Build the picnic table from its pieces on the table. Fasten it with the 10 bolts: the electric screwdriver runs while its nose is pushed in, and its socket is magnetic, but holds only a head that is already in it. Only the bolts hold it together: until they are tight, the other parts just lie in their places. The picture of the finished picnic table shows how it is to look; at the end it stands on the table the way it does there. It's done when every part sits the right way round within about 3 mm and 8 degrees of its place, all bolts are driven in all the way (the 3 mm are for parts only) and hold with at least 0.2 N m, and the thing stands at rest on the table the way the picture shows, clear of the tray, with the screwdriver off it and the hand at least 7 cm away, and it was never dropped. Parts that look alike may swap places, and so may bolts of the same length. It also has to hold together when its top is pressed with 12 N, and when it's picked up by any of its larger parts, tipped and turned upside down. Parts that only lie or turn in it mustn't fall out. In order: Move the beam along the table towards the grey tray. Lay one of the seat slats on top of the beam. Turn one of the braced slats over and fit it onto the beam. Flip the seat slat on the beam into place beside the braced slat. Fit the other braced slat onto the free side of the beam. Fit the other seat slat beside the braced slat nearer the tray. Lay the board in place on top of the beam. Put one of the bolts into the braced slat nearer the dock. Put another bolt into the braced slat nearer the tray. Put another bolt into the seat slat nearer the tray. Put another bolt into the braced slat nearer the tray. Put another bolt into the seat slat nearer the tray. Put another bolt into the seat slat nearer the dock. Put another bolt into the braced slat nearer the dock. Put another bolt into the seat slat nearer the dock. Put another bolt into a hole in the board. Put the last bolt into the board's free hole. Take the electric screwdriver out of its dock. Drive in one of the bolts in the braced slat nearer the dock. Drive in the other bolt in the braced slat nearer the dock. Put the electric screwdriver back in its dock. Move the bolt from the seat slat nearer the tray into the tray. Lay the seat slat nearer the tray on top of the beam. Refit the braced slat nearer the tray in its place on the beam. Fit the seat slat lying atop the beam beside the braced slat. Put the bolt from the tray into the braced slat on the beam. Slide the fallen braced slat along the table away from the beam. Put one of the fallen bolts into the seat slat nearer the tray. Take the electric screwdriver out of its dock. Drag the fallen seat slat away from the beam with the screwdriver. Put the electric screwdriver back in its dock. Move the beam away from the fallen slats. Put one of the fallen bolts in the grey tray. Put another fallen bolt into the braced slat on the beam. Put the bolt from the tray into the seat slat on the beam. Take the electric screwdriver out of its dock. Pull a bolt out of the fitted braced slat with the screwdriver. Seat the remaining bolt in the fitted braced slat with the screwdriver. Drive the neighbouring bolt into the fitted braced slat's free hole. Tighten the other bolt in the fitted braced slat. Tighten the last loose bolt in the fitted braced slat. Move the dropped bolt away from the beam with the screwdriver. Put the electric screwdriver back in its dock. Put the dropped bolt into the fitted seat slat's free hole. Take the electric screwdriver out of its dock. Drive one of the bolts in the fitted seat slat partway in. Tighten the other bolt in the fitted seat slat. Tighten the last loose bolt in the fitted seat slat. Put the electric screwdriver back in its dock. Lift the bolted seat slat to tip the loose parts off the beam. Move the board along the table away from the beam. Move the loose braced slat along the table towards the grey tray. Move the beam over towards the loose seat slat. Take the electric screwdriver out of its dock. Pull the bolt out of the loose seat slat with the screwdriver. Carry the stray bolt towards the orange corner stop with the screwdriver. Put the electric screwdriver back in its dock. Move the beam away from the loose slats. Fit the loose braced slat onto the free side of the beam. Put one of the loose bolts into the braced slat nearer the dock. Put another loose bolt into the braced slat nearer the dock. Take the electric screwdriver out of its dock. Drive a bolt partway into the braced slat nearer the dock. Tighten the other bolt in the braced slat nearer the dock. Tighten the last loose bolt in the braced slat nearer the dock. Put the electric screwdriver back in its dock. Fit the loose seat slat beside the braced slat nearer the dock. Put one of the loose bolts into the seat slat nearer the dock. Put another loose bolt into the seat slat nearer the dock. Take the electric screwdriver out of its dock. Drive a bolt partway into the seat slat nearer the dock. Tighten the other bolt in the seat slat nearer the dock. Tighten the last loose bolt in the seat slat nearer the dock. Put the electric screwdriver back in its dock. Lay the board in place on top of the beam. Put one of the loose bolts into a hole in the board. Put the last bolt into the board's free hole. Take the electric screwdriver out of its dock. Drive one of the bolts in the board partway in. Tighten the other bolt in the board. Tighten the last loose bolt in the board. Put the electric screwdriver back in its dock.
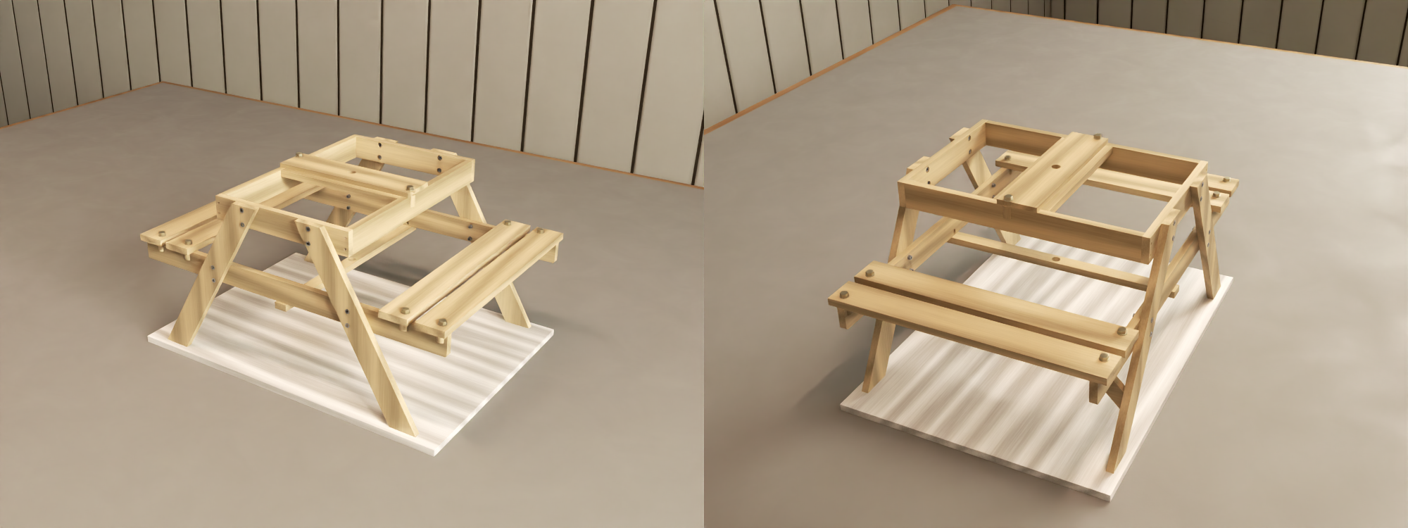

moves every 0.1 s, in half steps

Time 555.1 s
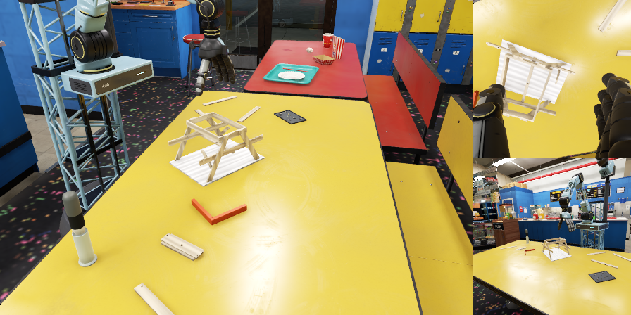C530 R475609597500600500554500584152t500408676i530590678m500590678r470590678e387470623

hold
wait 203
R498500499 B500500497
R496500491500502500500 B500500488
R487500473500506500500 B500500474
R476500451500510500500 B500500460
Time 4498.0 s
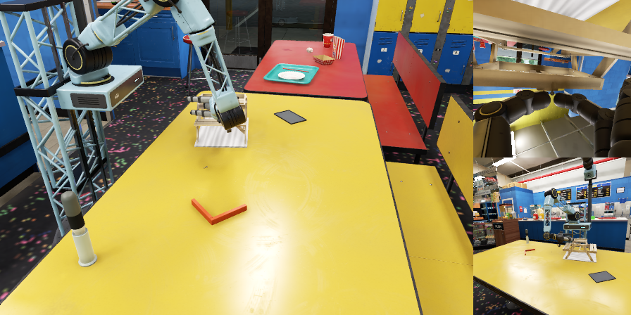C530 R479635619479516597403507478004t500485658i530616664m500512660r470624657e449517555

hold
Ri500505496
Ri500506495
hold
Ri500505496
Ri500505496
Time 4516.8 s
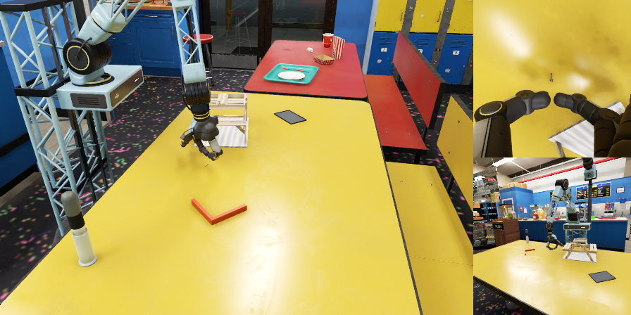C530 R470669561508598516432494573004t500485658i530625657m500513660r470625657e441493585

R496504498500488500500
R496506498
hold
R500502500
hold
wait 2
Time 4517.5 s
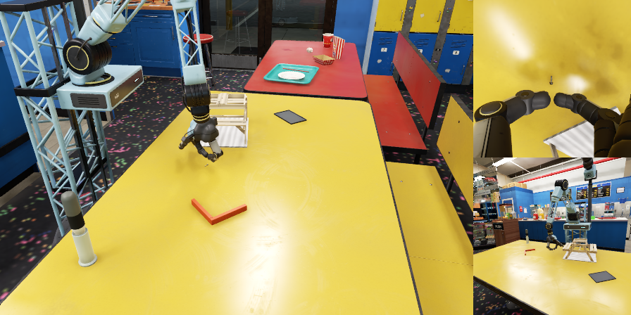C530 R470671561507598516428494570004t500485658i530625657m500513660r470625657e442494583

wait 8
R497506496
R497516494
R497526494
R496528495500502500500
R496524498
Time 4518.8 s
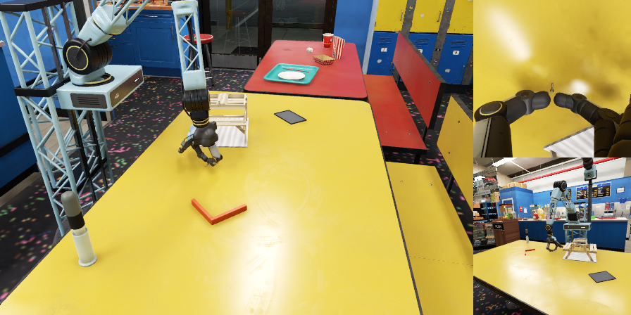C530 R469675560507598516428494570004t500485658i530625657m500513660r470625657e444497579

R498516499
R500508500
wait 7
Rt500502500m500498500
Rt500505500m500495500
hold
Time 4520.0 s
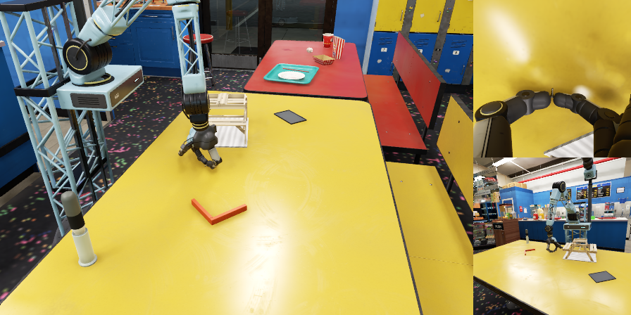C530 R469678559507598516429494570001t500487658i530625657m500511660r470625657e445499578

Rt500504500m500496500
R500498500t500500499i500498502m500499499r500499501
R500496500i500497503r500498501
R500492500r500498502
R500484500r500498501
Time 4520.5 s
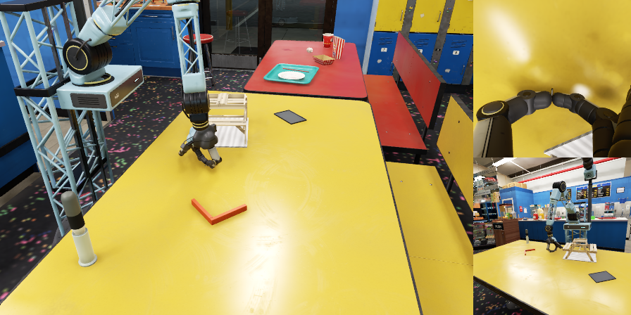C530 R469677559507598516429494570000t500487658i530623659m500510660r470623659e444498578

R500478500r500497502
R500478500
R498484499r500498501
R498492499
hold
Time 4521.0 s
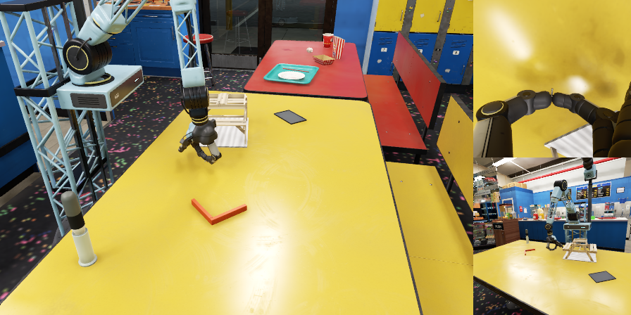C530 R469672559507598516429494570000t500487658i530622659m500510660r470619661e442495581

hold
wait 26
R499498502i500499501m500498499r500500501
R501488503500496500500t500501499i500498502r500499501
R502474505502488501500t500502499i500497503m500497498r500497503
R505454516504476502500i500496503r500493505
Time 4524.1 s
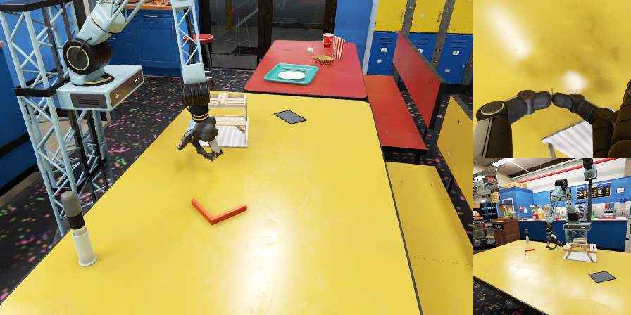C530 R469668560506598517425493565000t500487658i530620662m500510660r470617663e441493583

R508440527505462503500
R511428535506448506500i500499501r500495504
R511426542508438506500r500497502
R511430547508434506500m500497499e472470539
R511438547509434509500i500501499
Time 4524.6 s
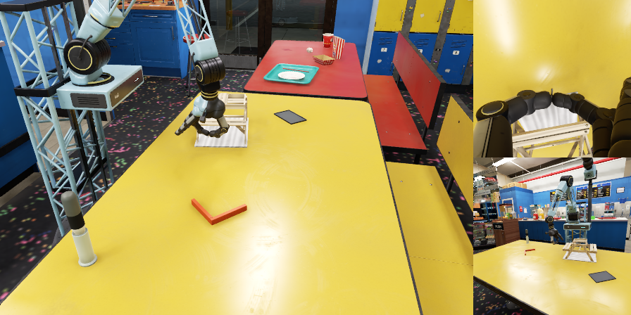C530 R471649571491597522402487518000t500487658i530617664m500510660r470611667e433484596

R509446546510434512500
R511454547510432512500
R513462548510432512500i500499501
R514466550510432512500i500498501
R514468550509434514500i500498501
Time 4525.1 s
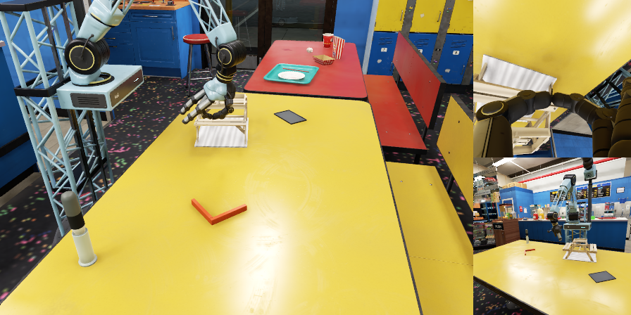C530 R474638584468593517413478456000t500487658i530614666m500510660r470611667e432482605

R512468550508434515500i500500499
R512470550507434517500i500497502
R511472551507436517500
R512472554506436519500
R512474554505434521500
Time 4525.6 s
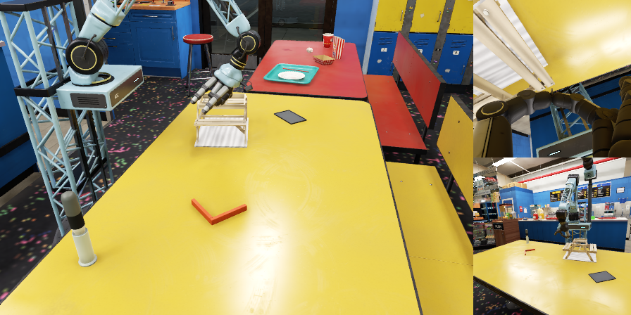C530 R476629597449586496459472413000t500487658i530611667m500510660r470611667e434484614

R514476555505434521500
R512478554504436522500e516518538
R511480556501438523500
R511484556498438524500
R508486557497438526500
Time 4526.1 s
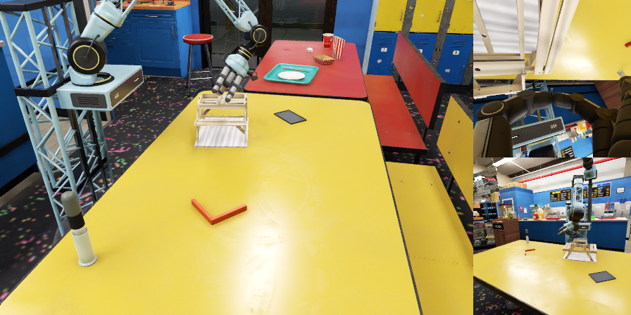C530 R479623611444575465521472406000t500487658i530611668m500510660r470611667e437488626

R507486556495438527500
R507486556493440526500
R506486557490440527500
R507488558489440528500
R508490557488440527500
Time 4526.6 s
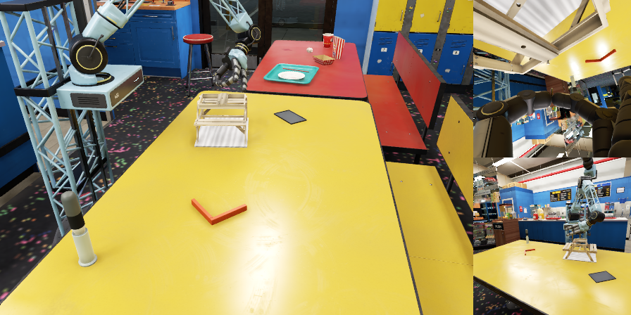C530 R482619626457558431574479436000t500487658i530611668m500510660r470611667e438494643

R507492556483442527500
R506496557481442526500e496528562
R505506559479442527500
R506516557475442525500
R504528556472444523500
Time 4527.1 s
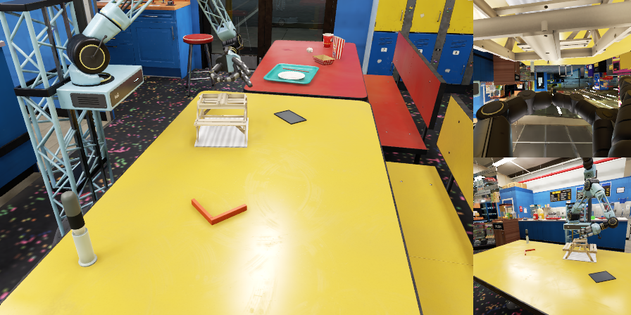C530 R484619639486538408598492482000t500487658i530611668m500510660r470611667e436502660

R505538555472446523500
R503546545474454518500
R502546535479464514500
R500540521486476509500
R500532509493488505500
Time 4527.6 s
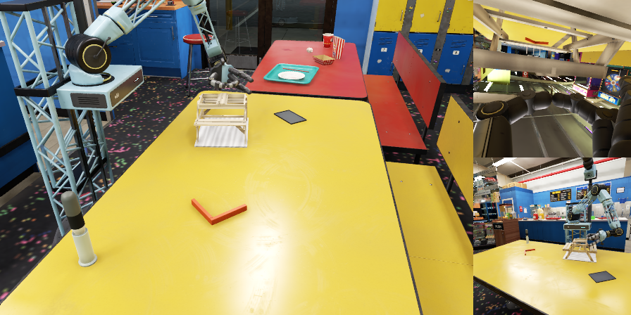C530 R486630650519517403598508520000t500487658i530611668m500510660r470611667e435515677

R499522502
R500512500500498500500
hold
R499502497
hold
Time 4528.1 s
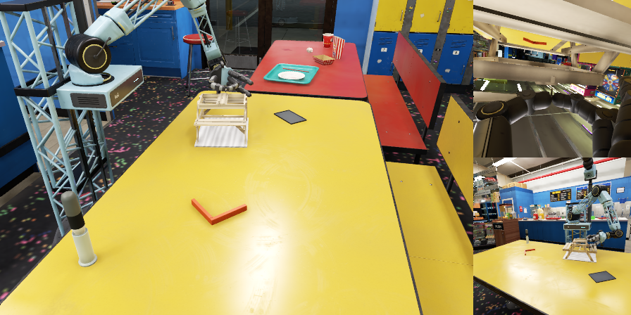C530 R486633651520517403597509522000t500487658i530611668m500510660r470611667e436518679

hold
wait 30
R499500502
R499502502
R498504504
R499504502
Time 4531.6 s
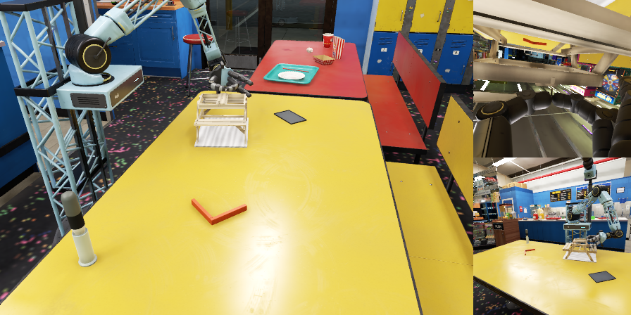C530 R486633651520517403597509522000t500487658i530611668m500510660r470611667e436518680

hold
R498502499
hold
hold
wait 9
R501504498
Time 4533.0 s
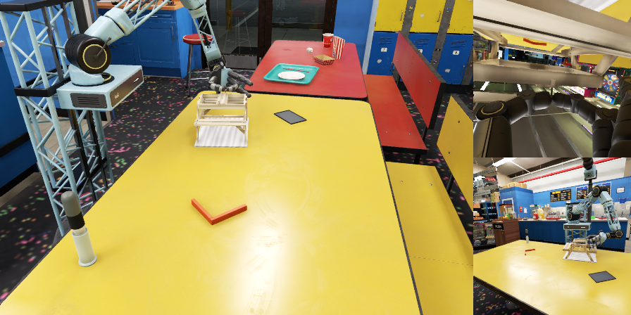C530 R486634651520517403597509522000t500487658i530611668m500510660r470611667e436519680

R501506498
hold
hold
hold
hold
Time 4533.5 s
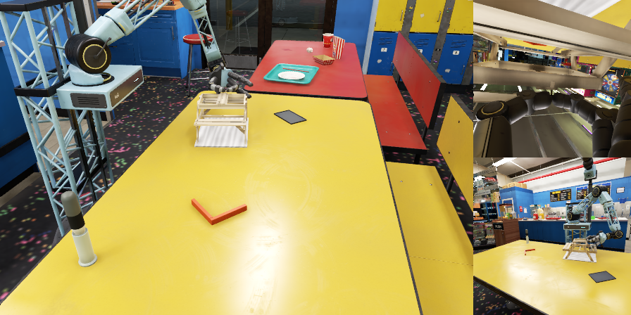C530 R486635651520517403597509522000t500487658i530611668m500510660r470611667e436519680

hold
hold
hold
R498502499
hold
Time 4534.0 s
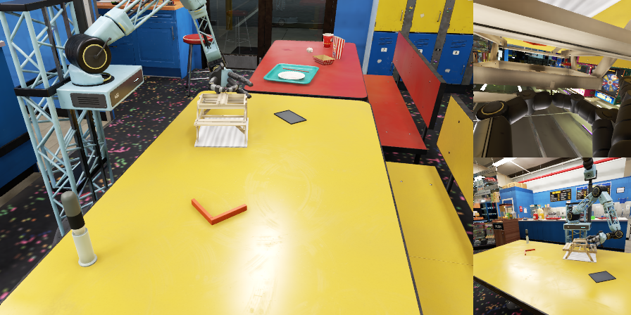C530 R486635651520517403597509522000t500487658i530611668m500510660r470611667e436519680

hold
hold
hold
hold
Re489500512
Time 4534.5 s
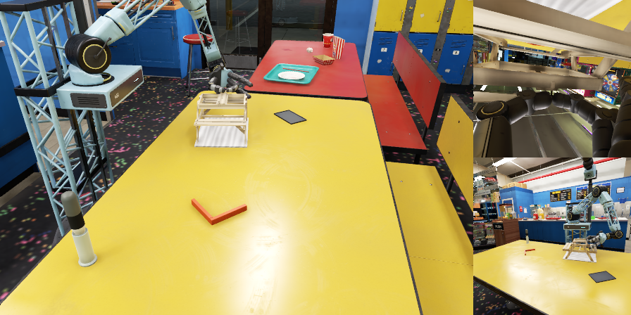C530 R486635651520517403597509522000t500487658i530611668m500509660r470611667e436520680

Rm500498499
Rt500501500m500499500
Rt500499500i500501499m500501500r500501499
Rm500502500
Rt500498500
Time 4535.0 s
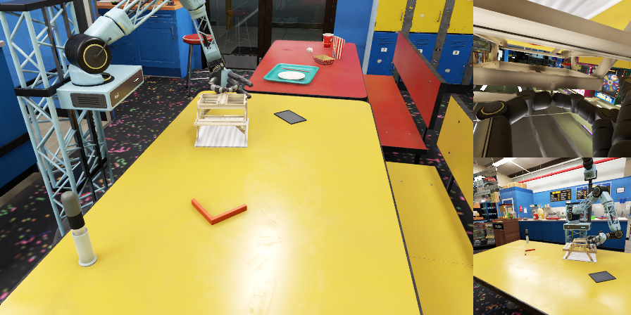C530 R486635651520517403597509522000t500487658i530611667m500510660r470611667e435520682

Rt500498500i500506496m500503500r500506496
Ri500509493r500508494
Ri500510493r500509494
Ri500507494r500508494
Ri500505496r500505496
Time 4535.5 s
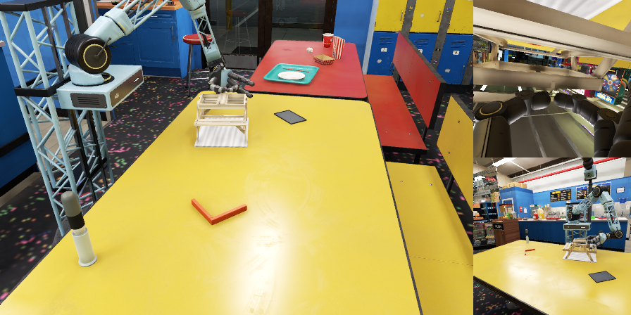C530 R486635651520517403597509522004t500485658i530622660m500513660r470622659e435520682

Rr500502498
Rr500503497
hold
hold
hold
